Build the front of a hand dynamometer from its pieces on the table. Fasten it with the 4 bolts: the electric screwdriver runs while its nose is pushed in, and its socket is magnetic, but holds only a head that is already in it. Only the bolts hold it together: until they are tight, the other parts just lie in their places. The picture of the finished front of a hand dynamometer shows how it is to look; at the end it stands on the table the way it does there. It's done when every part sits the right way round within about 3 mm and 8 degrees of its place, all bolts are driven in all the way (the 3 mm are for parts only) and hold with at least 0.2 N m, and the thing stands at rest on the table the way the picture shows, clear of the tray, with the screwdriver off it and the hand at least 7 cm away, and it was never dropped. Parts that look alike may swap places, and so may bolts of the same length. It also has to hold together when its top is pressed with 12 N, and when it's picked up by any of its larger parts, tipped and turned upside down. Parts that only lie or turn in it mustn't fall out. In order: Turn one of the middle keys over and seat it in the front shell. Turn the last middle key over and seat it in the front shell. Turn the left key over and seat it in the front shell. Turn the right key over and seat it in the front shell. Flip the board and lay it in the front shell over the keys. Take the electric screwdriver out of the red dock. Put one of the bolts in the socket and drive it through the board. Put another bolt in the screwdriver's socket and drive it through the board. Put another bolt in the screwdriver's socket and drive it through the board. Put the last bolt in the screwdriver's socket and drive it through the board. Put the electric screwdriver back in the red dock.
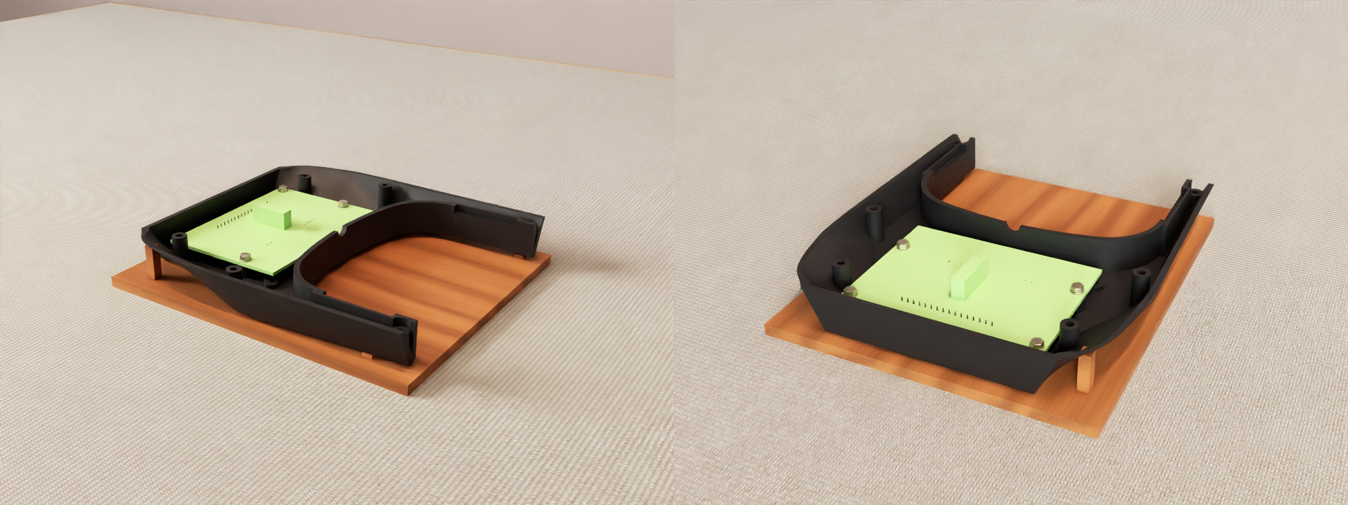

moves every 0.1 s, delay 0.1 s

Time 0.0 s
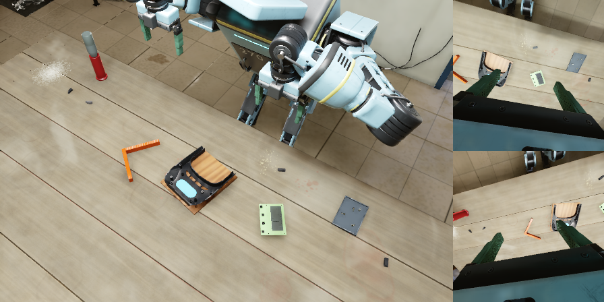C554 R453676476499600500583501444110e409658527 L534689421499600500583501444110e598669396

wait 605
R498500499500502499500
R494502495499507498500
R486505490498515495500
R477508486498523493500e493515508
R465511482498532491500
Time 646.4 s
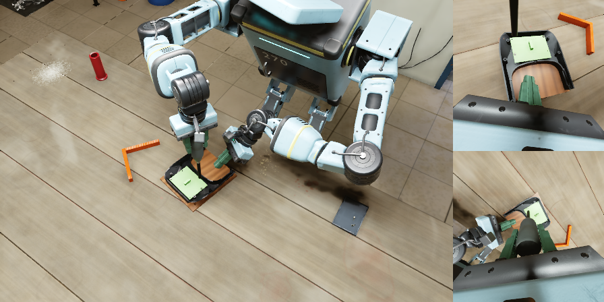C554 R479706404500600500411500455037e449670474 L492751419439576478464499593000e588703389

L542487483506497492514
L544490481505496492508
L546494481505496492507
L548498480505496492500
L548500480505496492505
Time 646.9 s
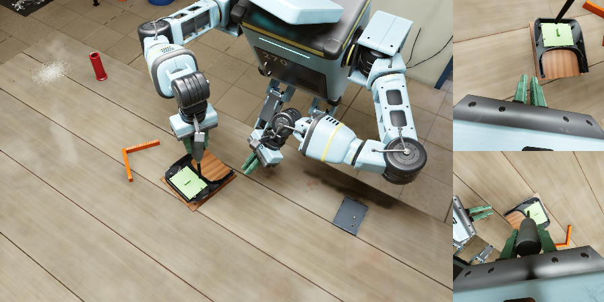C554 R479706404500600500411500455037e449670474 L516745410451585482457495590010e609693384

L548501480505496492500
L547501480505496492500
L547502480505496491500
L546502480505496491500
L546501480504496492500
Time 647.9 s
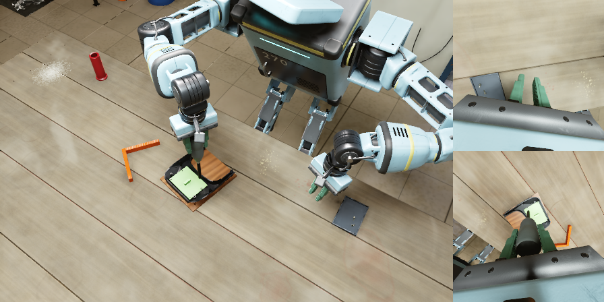C554 R479706404500600500411500455037e449670474 L567747388480598492442495581015e653684395

L545509481504496492500
L545513482503496492500
L541516485503496492500
L535518488502496493500
L526517491501497495500
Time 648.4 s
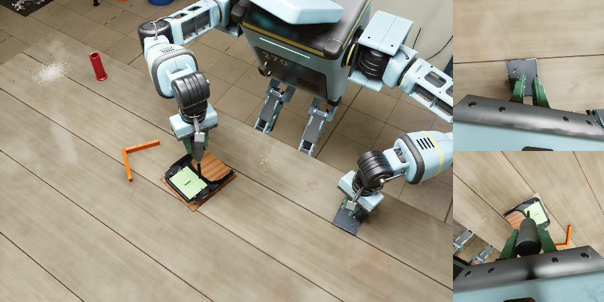C554 R479706404500600500411500455037e449670474 L591753379495600498435498576015e665683404

L517516493501499497500
L509512495501499498500
L503509498
L500505499
hold
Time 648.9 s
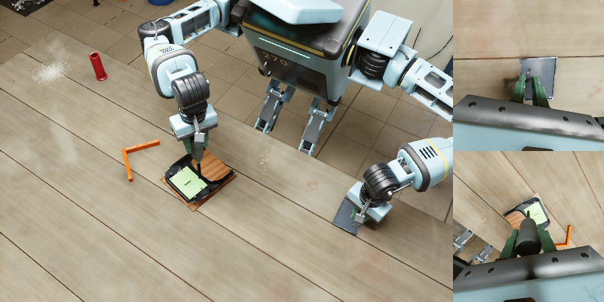C554 R479707404500600500411500455037e449670474 L597760376500600500434500575015e666684405

hold
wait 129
L498501499500501500500
L497502498500501500503
L495504497500502500500
L493505495500503500496
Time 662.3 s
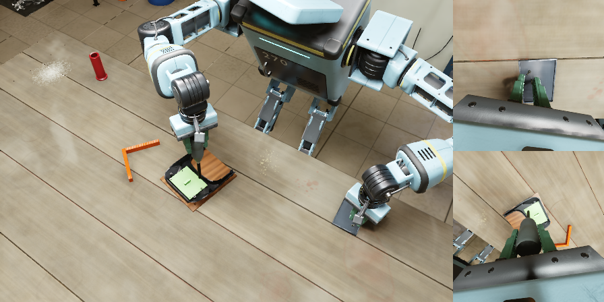C554 R479707404500600500411500455037e449670474 L596761375500600500434500575018e666685405

L494506495
L495505496500502500496e494499494
Re500497500 L496504498
L498501499
L500501500
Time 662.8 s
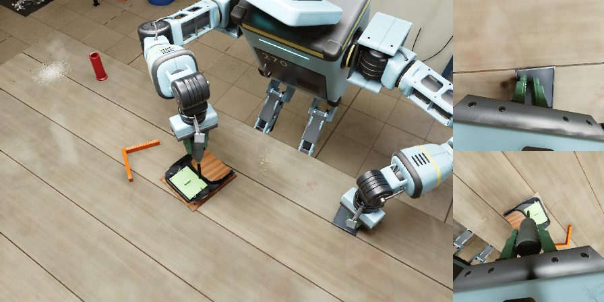C554 R479707404500600500411500455037e449670474 L593763373500600500437500578012e662685402

hold
hold
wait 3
L501500500
L502500500
hold
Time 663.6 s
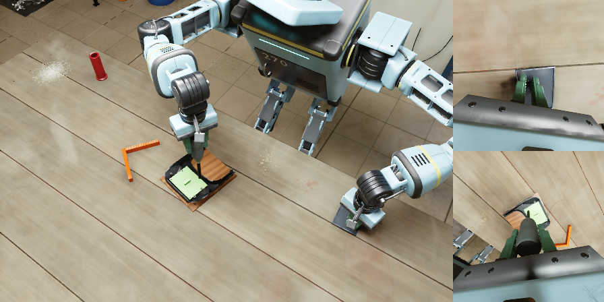C554 R479707404500600500411500455037e449669474 L594764373500600500437500578012e662685402

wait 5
L500501500
L500502500
L500502500
L500502500
hold
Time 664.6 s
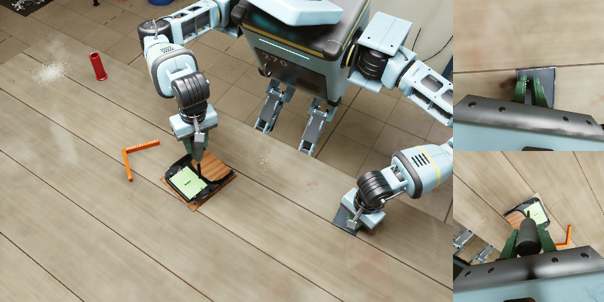C554 R479707404500600500411500455037e449669474 L594764373500600500437500578012e662685402

hold
L499500500
hold
hold
hold
L500500501500500500497
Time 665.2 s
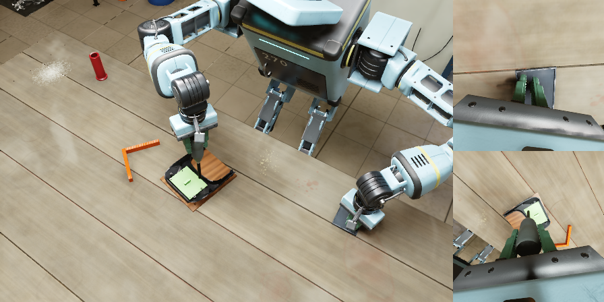C554 R479707404500600500411500455037e449669474 L594765373500600500437500578012e662685402

hold
L501500500500500500497
hold
L500500500
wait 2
L500500500500500500509
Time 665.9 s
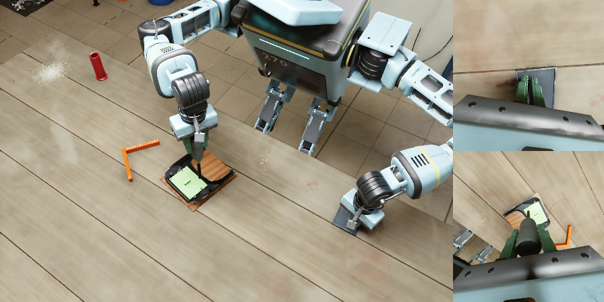C554 R479707404500600500411500455037e449669474 L594765373500600500437500578006e662685402

hold
hold
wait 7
L499500500
L498500501
L497500501
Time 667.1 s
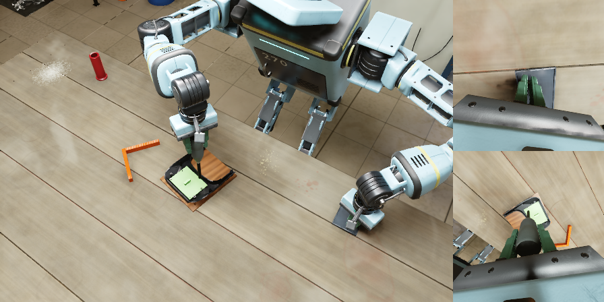C554 R479706404500600500411500455037e449669474 L593765373500600500437500578006e662685401

L495500502
L495500501
L495500501
L496500501
L497501501
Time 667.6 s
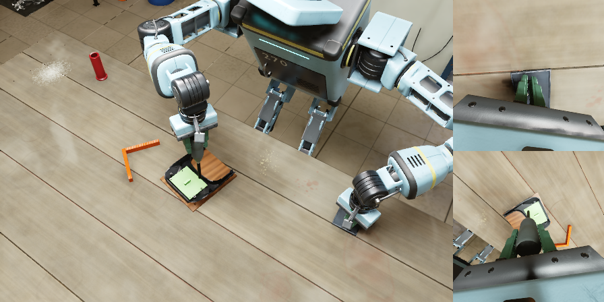C554 R479707404500600500411500455037e449669474 L591765374500600500437500578006e660686400

L498501500
hold
hold
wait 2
L500500500499500500514
L500500500499500500506
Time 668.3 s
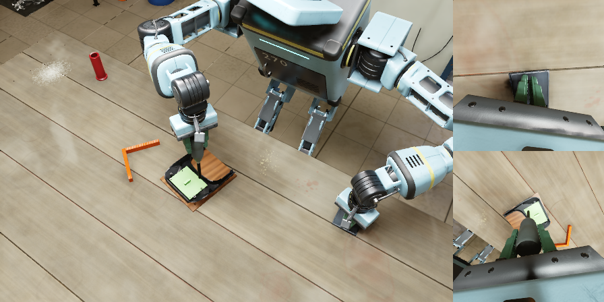C554 R479707404500600500411500455037e449669474 L590765374500600500437500578006e660686400

L500500500500500500500
hold
L500500500
hold
L500499500
L501496501500501500500
L502494502500503500505
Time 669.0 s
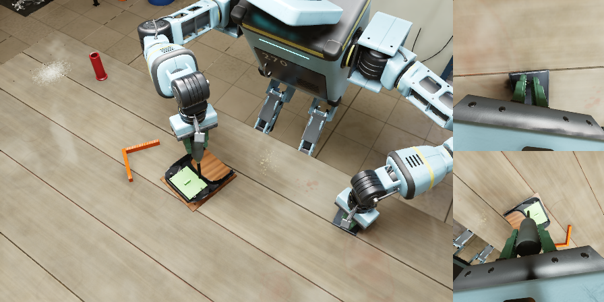C554 R479707404500600500411500455037e449669474 L590765374500600499437500578012e660686400

L506494503500507500500
L508495503500510500503
L507496503500509500500
L505498502500507500500
hold
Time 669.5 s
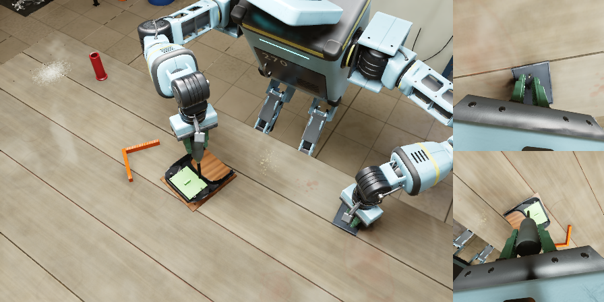C554 R479706404500600500411500455037e449669474 L593762375500600499448500585015e663685402

L501500500
hold
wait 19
L500500500500500500497
L500501501500501500496
L500502501500501500509
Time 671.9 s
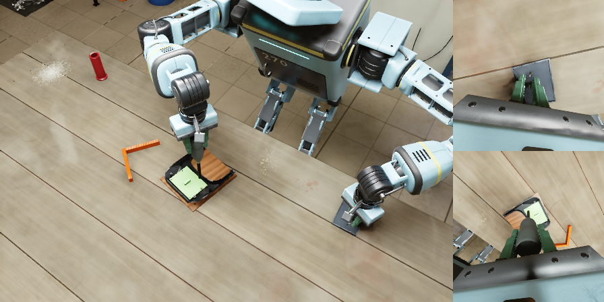C554 R479707404500600500411500455037e449669474 L593762375500600499450500587011e663685403

L501503501500501500497
L501504501500501500500
L500503501500501500503
L500502500
hold
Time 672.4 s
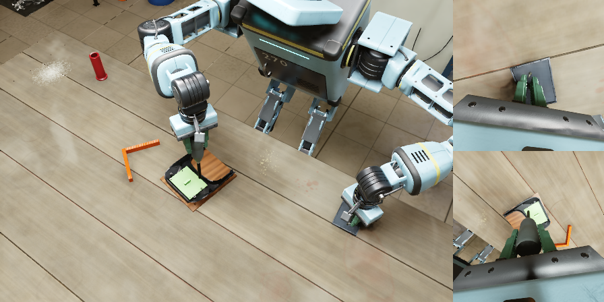C554 R479707404500600500411500455037e449669474 L594764376500600500452500588009e663685403

L500500500
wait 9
L500501500
hold
L500502500
L501502500
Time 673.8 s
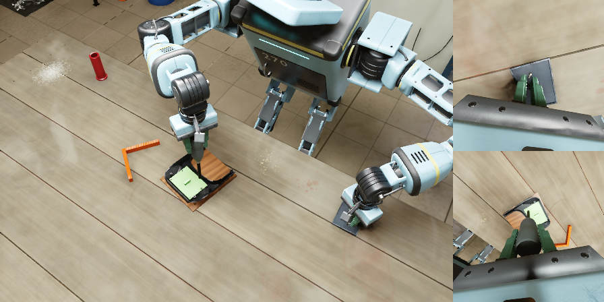C554 R479707404500600500411500455037e449669474 L594764376500600499452500588009e663685402

L501502501
L500502500
L500502500
L500502500
L500502500
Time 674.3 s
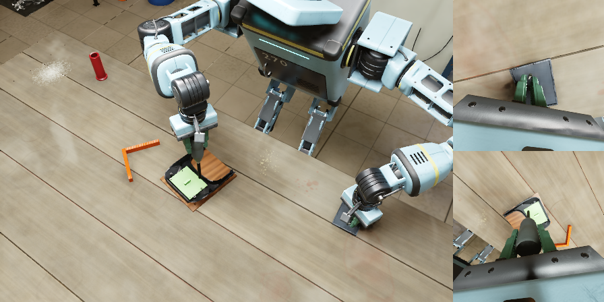C554 R479707404500600500411500455037e449669474 L594765376500600499452500588009e663686402

L500502500
L500500500
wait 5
L500500500500500500497
hold
L500500500500500500497
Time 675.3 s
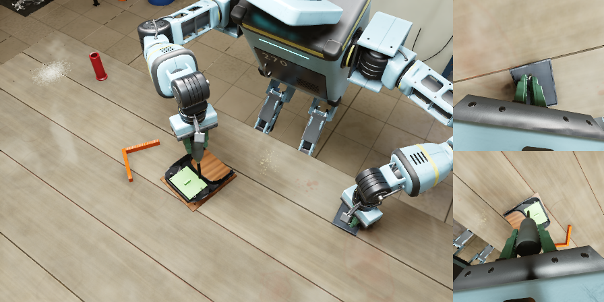C554 R479707404500600500411500455037e449669474 L594765376500600500452500588003e663686402

hold
hold
hold
hold
L500500501500500500506
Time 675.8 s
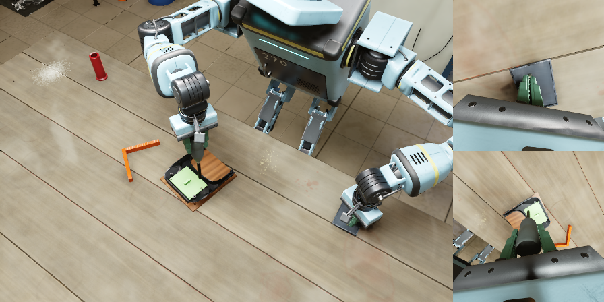C554 R479706404500600500411500455037e449669474 L594765376500600500452500588001e663686402

hold
L500500500
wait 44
L500499500
R500499499500500499500 L500497500
R500498499500500498500 L499494500500500501500
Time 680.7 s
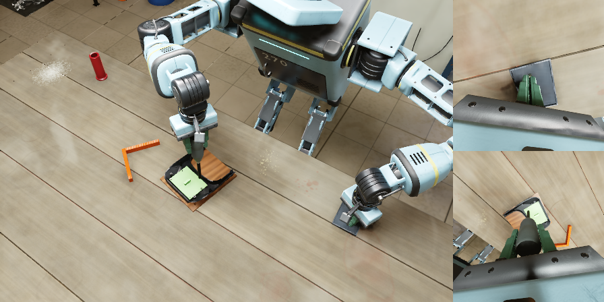C554 R479707404500600500411500455037e449669474 L594765376500600500452500588002e663686402

R501497498500500497500 L497489500499500501500
R501496498500500496500 L492484501498500502500
R502496497499500495500 L484479503496501505500
R501495496499500495500 L476476504494501507500
R501495496500500495500 L469476506493501509500
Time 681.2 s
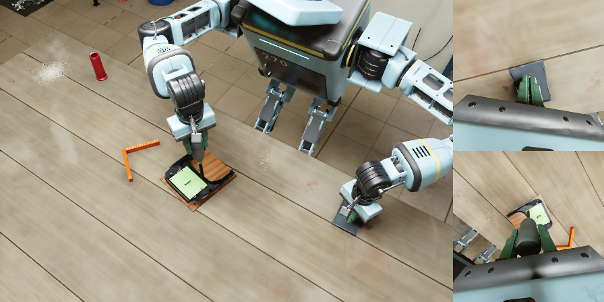C554 R479706403506600500411505455037e449670474 L590758376495600496452501588002e664684403

R501496495500500494500 L463478507492501511500
R501497495499500494500 L460482508490501512500
R500497495499500494500 L457486509490501513500
R500497496500500494500 L455491509490502513500
R501497495500500494500 L454494508490502512500e478504485
